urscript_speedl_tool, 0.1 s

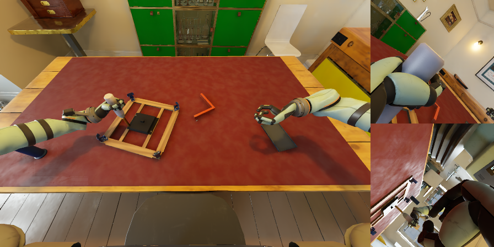R 268 371 299, -80 23 56, -54 15 -83, 1, tips 14 29 90, 15 50 92, 6 37 62. L -235 368 319, 97 -5 -24, -23 6 -97, 0, tips 30 -55 86, 16 -29 60, 4 -28 60. Base. Head 0 46. Camera 541, 0 84 55, 100 0 0

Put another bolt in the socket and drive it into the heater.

speedl(in_tool([0.000, 0.000, 0.000, 0.00, 0.00, 0.00]), a=5) # right
rq_move(250) # right
set_thumb([0.000, 0.000, 0.000]) # right
set_index([0.000, 0.000, 0.000]) # right
set_middle([0.000, 0.000, 0.000]) # right
speedl(in_tool([0.000, 0.000, 0.000, 0.00, 0.00, 0.00]), a=5) # left
rq_move(255) # left
set_thumb([0.000, 0.000, 0.000]) # left
set_index([0.000, 0.000, 0.000]) # left
set_middle([0.000, 0.000, 0.000]) # left
set_base([0.000, 0.000, 0.00])
set_head([0.00, 0.00])
